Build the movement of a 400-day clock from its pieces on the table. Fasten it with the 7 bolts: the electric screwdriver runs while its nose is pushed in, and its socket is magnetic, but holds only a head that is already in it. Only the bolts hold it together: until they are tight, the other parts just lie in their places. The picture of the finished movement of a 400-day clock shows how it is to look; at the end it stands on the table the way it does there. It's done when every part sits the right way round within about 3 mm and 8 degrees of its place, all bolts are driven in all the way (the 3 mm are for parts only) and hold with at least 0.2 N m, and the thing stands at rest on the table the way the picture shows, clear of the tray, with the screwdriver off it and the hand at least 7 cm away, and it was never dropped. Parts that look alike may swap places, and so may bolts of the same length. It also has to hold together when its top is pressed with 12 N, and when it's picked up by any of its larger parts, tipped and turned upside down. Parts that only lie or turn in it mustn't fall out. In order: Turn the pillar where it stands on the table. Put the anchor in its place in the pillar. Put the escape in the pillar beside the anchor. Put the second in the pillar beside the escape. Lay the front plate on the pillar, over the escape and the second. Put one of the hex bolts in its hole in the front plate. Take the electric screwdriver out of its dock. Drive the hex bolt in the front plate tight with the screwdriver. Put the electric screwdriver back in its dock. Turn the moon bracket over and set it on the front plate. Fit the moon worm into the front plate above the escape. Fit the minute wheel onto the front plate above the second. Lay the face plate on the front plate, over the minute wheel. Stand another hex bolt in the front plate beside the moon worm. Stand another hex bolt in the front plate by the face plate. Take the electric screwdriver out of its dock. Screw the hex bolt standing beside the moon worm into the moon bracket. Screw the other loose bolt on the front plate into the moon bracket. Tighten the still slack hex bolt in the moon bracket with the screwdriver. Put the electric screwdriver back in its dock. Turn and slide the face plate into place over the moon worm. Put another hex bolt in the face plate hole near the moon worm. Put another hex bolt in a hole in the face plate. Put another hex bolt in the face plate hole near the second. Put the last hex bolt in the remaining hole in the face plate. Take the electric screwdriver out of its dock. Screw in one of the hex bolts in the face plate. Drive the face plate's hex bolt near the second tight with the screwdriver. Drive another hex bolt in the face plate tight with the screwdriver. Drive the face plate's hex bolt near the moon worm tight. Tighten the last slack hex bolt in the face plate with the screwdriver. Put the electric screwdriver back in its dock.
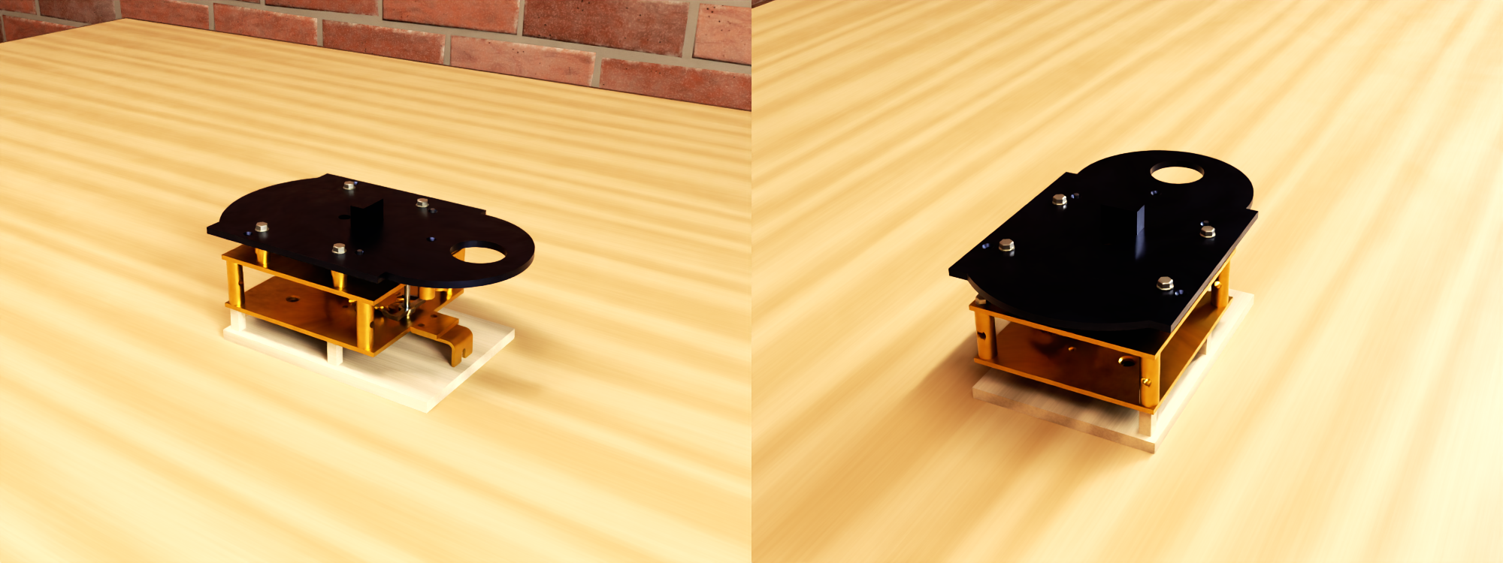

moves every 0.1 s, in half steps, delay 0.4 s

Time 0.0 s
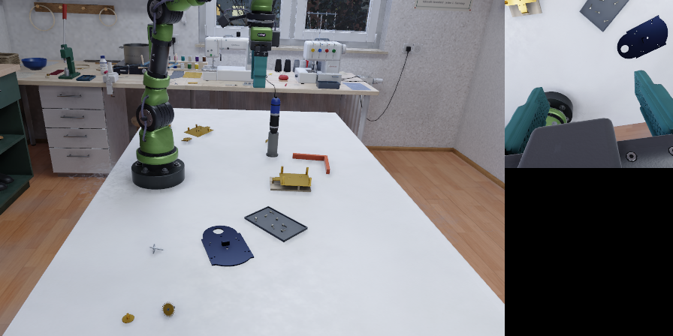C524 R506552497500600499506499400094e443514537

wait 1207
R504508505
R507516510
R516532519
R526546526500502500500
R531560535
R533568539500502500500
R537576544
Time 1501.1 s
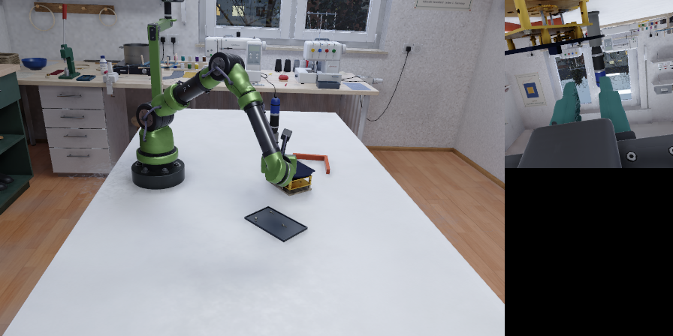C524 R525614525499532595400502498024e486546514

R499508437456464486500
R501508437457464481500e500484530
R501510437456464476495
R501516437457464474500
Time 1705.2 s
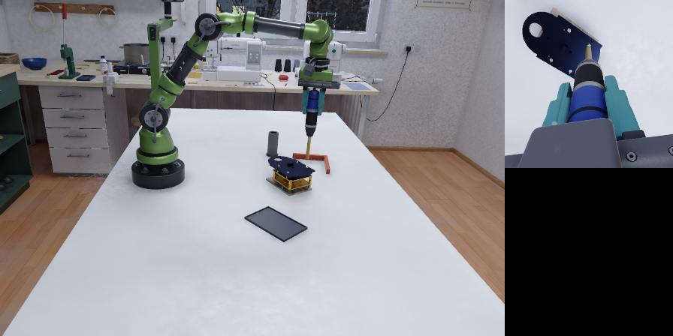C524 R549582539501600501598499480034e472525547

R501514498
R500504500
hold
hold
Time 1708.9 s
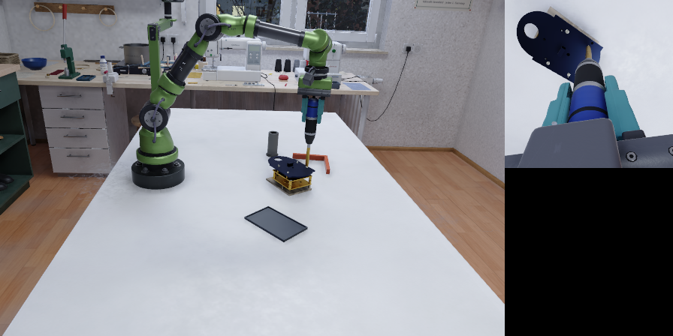C524 R550588538501600501598499480034e472525547

R503500500
hold
R502498501
hold
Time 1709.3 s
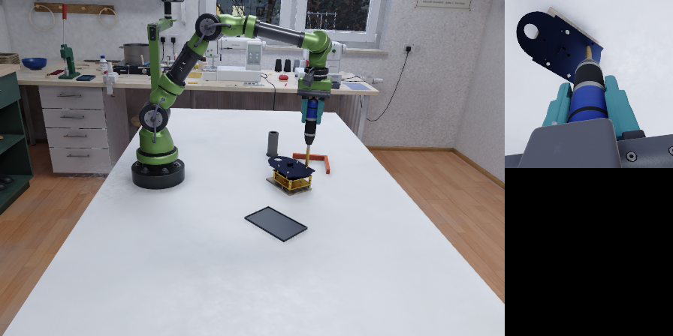C524 R550589538501600501598499480034e472525547

R500498503
hold
R502498501
hold
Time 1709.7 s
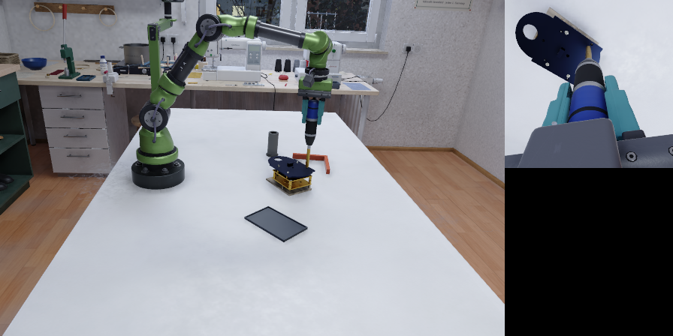C524 R550589538501600501598499480034e473525547

R500500500
hold
R500502500
hold
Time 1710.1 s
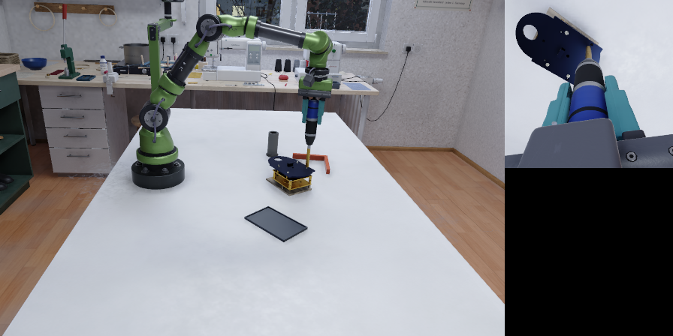C524 R550589538501600501598500480034e473525547

R500504500
hold
hold
R500504500
hold
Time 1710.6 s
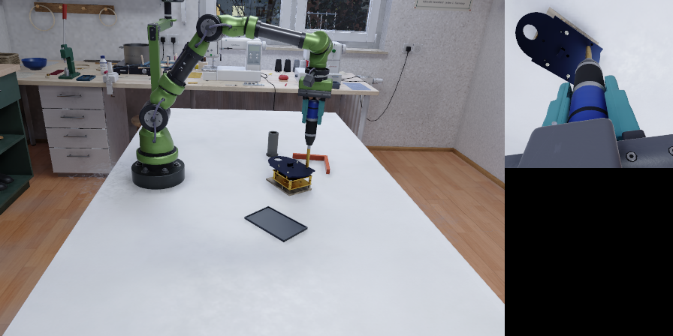C524 R550589538501600501598499480034e473525547

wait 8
R500506500
R500508500
R500510500
hold
hold
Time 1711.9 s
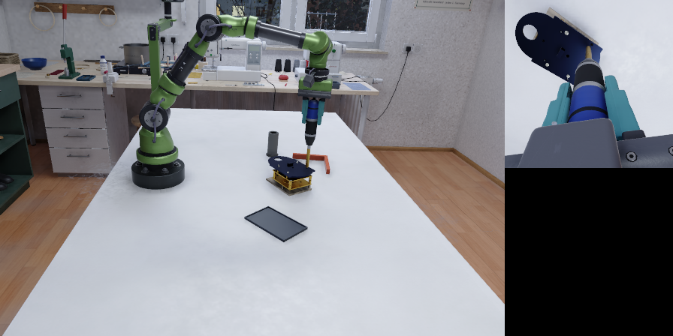C524 R550589538501600501598499480034e473525547

hold
hold
hold
hold
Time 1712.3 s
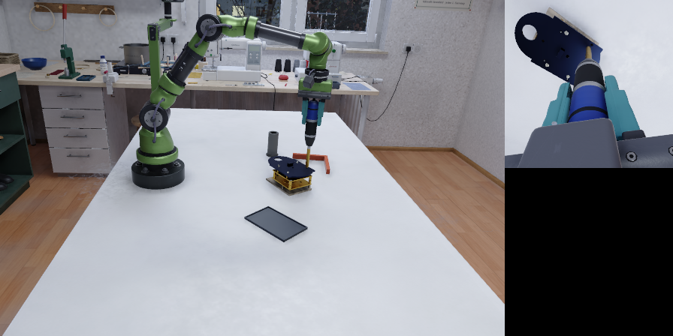C524 R550590538501600501598499480034e473525547

hold
hold
hold
hold
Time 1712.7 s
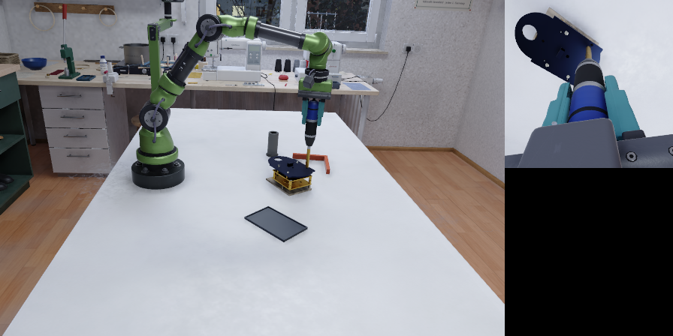C524 R550590538501600501598499480034e473525547

hold
hold
hold
hold
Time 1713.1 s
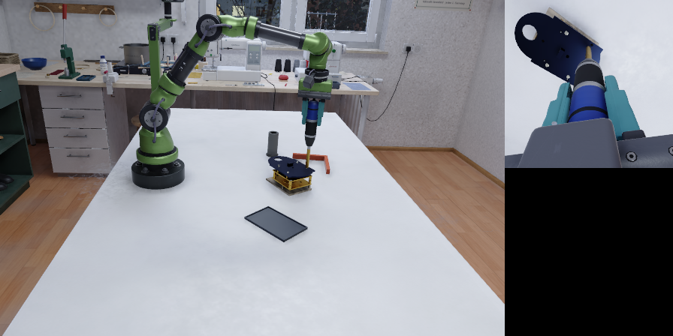C524 R550590538501600501598499480034e473525547

hold
hold
hold
hold
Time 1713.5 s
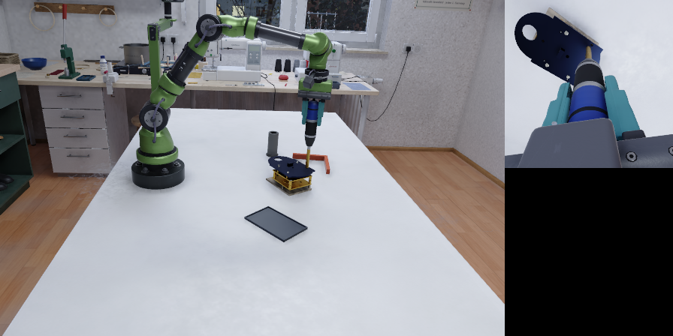C524 R550590538501600501598499480034e473525547

hold
hold
hold
hold
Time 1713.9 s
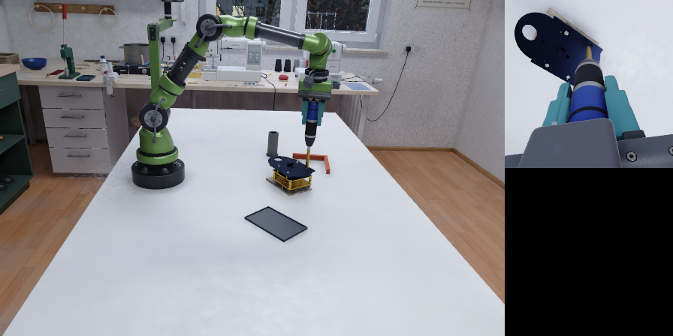C524 R550590538501600501598499480034e473525547

hold
hold
R500506500
R500508500
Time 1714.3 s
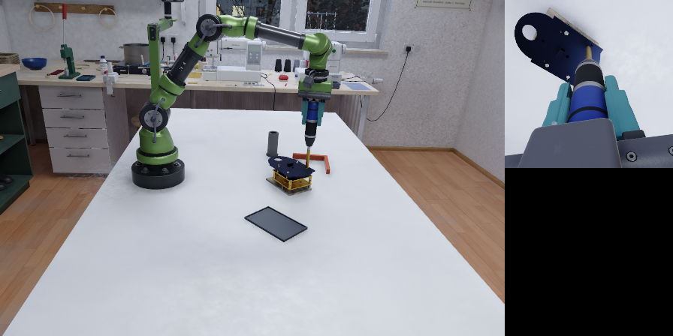C524 R550590538501600501598499480034e473525547

R500510500
R500510500
R500510500
R502510501
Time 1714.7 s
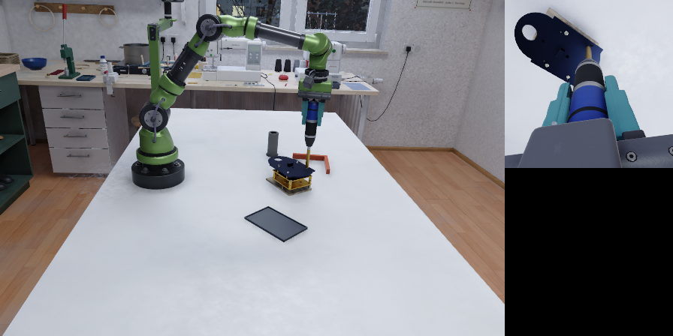C524 R550590538501600501598499480034e473525547

R502510501
hold
R500510500
hold
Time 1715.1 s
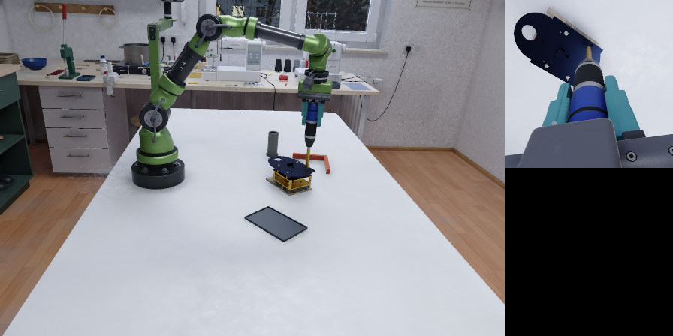C524 R550591538501600501598499480034e473525547

hold
hold
hold
hold
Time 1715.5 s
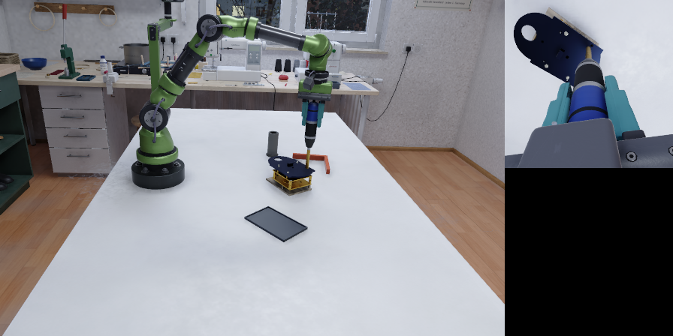C524 R550591538501600501598499480034e473525547

hold
hold
R500510500
hold
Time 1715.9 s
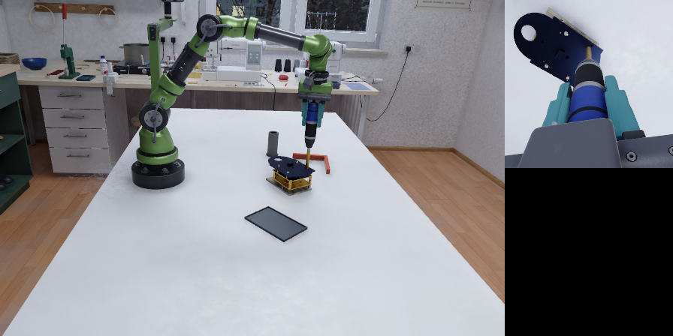C524 R550591538501600501598499480034e473525547

hold
R500510500
hold
hold
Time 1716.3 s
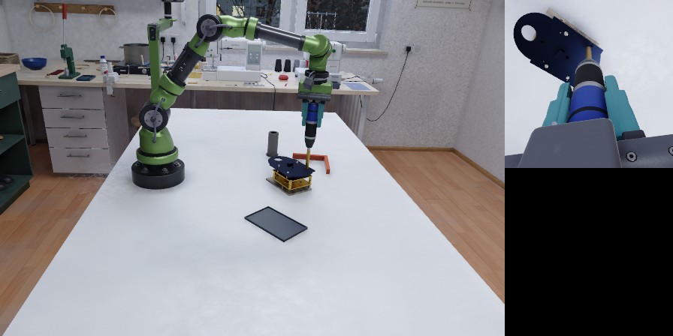C524 R550591538501600501598499480034e473525547

hold
R500512500
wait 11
R499508502
R499500502500496500500
R497494500501494498500
R494496495504494495500
R489498492506494492500
R483498490509496487500
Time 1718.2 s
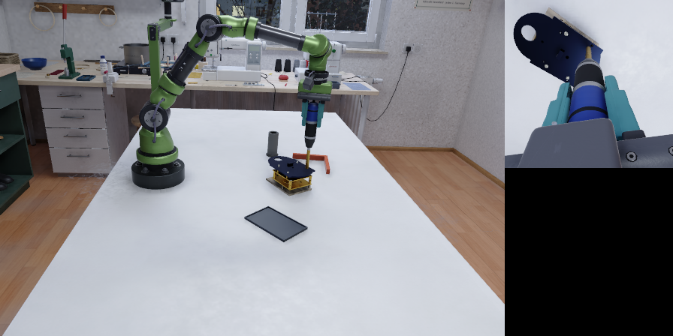C524 R550591538501600501598499481034e473525547

R478500486510498483500
R475500487511500481500
R481500489509500487500
R495496496
